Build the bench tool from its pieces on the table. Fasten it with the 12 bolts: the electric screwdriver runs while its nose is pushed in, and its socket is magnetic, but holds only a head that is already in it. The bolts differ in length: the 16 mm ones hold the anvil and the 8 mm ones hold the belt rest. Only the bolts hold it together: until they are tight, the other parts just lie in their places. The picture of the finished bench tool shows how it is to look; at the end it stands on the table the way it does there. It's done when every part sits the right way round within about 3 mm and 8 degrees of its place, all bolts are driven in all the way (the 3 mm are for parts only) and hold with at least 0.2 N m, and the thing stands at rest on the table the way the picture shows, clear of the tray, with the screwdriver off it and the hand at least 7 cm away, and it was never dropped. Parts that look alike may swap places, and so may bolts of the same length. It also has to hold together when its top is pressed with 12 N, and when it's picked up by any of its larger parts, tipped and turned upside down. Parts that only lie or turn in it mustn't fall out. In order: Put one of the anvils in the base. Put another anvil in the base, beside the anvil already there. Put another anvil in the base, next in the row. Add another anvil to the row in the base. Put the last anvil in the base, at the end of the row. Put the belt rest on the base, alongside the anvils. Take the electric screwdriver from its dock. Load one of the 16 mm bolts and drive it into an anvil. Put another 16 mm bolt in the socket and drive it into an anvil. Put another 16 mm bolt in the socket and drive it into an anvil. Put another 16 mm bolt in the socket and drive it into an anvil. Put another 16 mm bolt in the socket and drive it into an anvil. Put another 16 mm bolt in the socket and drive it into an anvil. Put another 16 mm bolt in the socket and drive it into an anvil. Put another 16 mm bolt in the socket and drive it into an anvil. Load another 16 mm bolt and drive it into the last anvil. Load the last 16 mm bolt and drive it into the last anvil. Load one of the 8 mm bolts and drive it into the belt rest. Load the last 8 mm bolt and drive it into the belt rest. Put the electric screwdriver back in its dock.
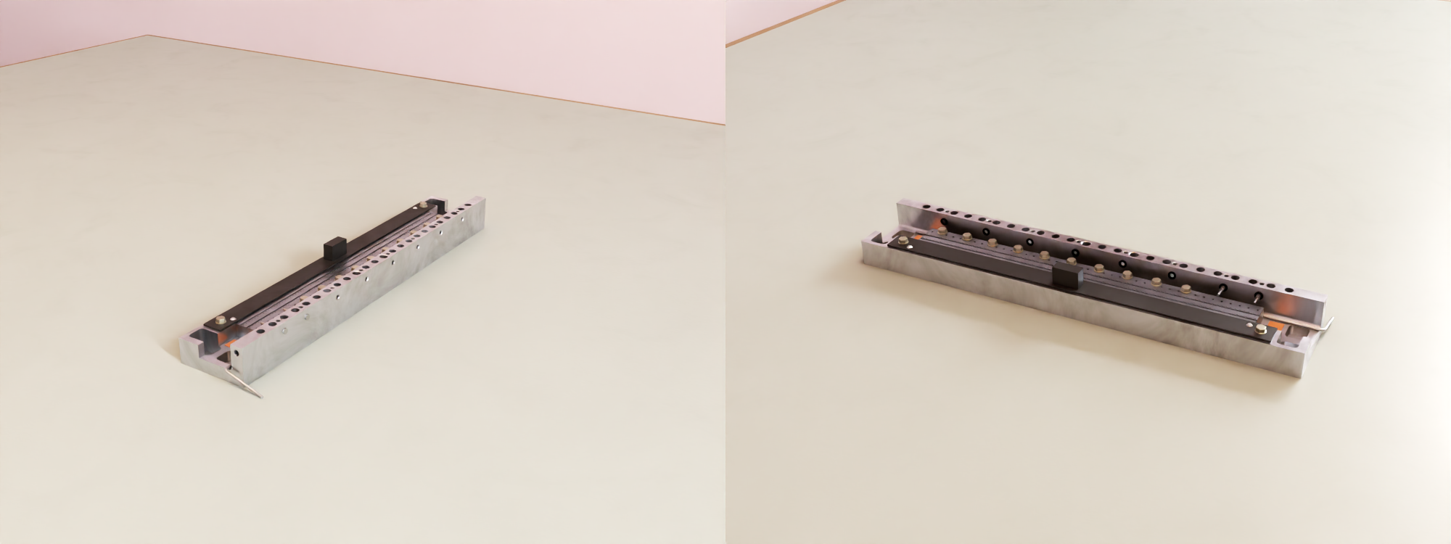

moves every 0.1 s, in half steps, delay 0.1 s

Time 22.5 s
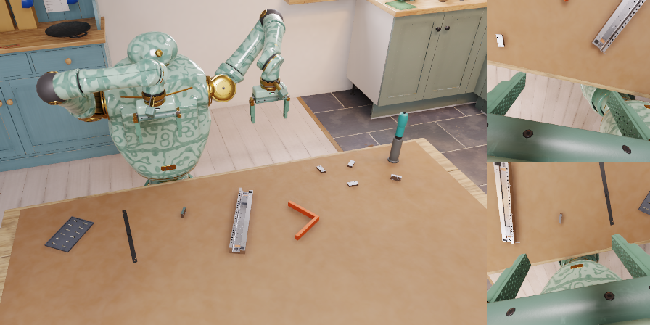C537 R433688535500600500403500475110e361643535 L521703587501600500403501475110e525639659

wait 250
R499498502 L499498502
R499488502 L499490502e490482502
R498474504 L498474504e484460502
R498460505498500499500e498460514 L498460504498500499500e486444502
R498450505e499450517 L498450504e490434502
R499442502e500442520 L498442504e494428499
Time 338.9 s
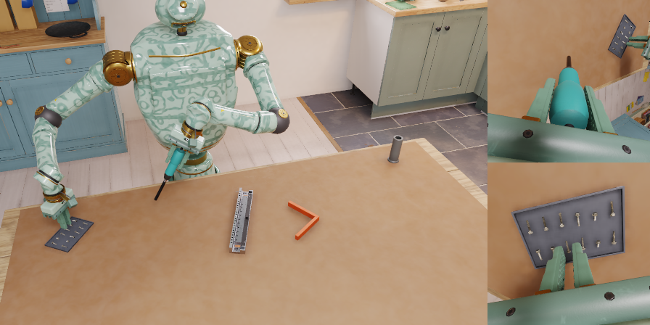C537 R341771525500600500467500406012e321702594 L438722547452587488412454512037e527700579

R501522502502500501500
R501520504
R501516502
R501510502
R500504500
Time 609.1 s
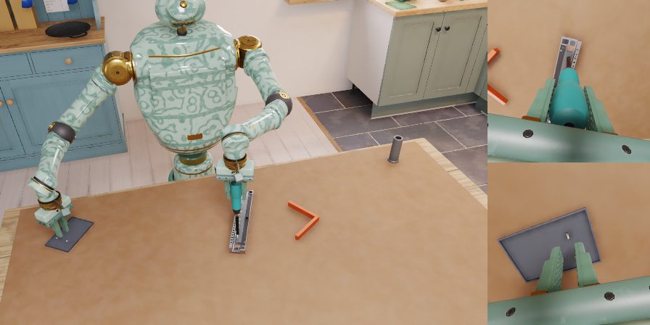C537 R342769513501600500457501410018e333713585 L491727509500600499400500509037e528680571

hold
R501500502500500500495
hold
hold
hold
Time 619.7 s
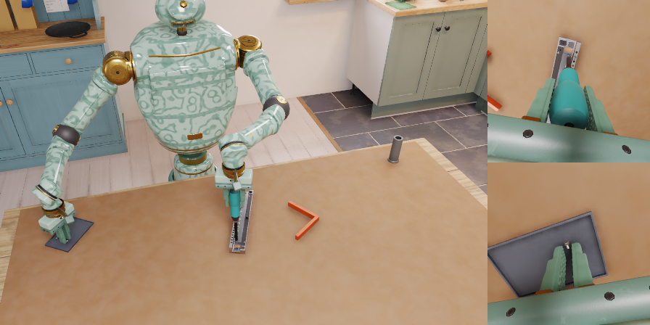C537 R343777514501600500456500410016e336716586 L490735509500600499400501509037e526684572

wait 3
R500502500
R500504500
hold
hold
R500500500500500500503
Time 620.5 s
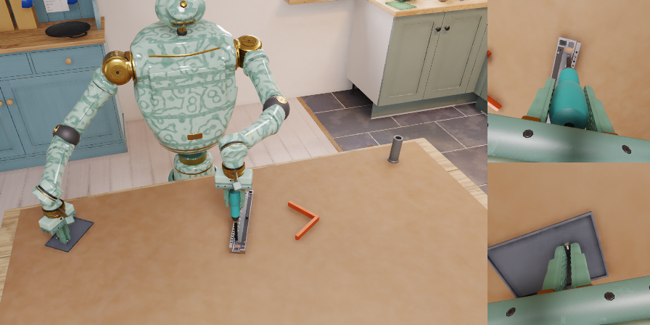C537 R343778514501600500456500410008e336716586 L490735509500600499400501509037e526684572

R500500500500500500503
R500500500500500500503
R500500500500500500496
hold
hold
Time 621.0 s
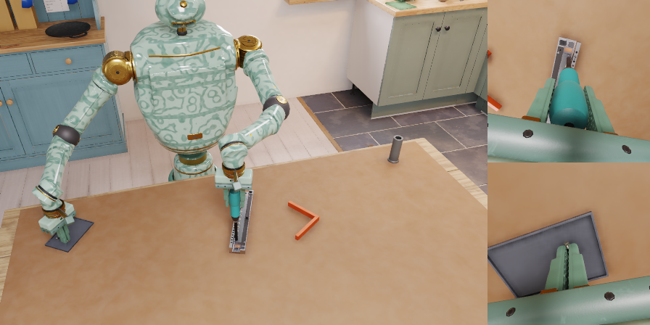C537 R343778514501600499456500410003e336716586 L490735509500600499400501509037e526684572

R500500500499500502497
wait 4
R502500499500500500504
hold
R500500500
R500500500
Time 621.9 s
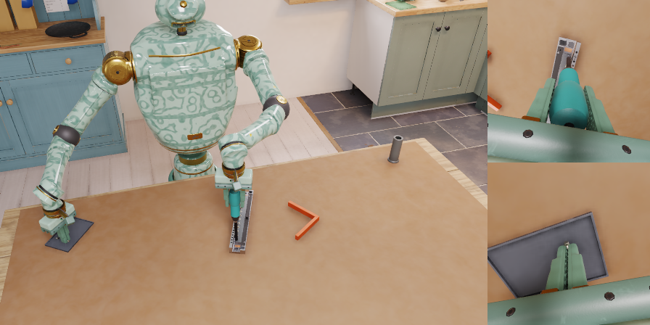C537 R343778514500600499456499410002e336716586 L490735509500600499400501509037e526684572

hold
hold
hold
hold
hold
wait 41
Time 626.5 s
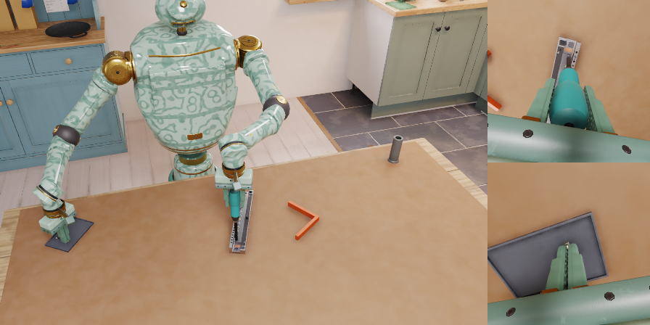C537 R343778514500600499456499410002e336716586 L490735509500600499400501509037e526684572

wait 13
R500498500
R500488500 L500506500
R500476500 L500500500
R504460501501498498500 L499494502
R511450505501496496500 L499486502
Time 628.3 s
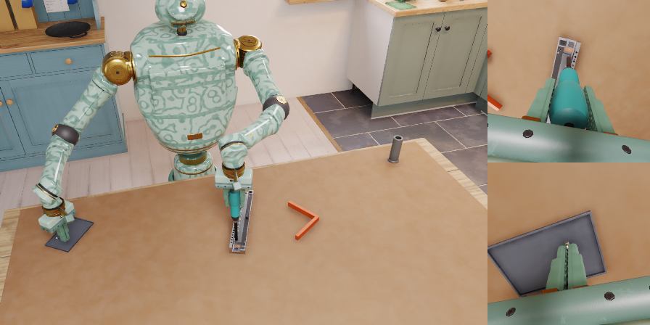C537 R343775514500600499456499410002e335715586 L490734508500600499400501509037e526684572

R533458515503490488500e491492504 L497464505e504490499
R561474527505482481500 L491438510499500502500
R579486531507478475500 L468446529497500510500
R585494531505476472500 L442466549495500517500
R590498534504474470500e513520512 L423480562496500522500
